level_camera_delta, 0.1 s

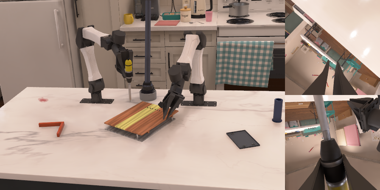R -102 602 1732, 33 30 -89, 94 -1 34, 32. L 61 746 1539, -30 48 -82, 88 48 -3, 11. Camera 1634, -2 38 93, 100 6 0

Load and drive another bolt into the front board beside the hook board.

R509508507502501501496 L525508488508488504500
